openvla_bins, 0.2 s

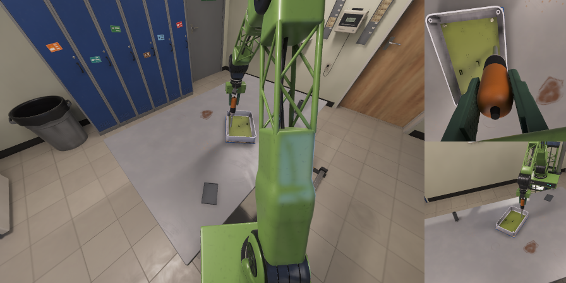R 135 -235 926, 0 70 72, -100 5 -5, 36. Base. Head -4 46. Camera 745, 0 -69 -72

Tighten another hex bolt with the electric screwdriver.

131 98 148 128 129 129 0 128 128 128 128 128
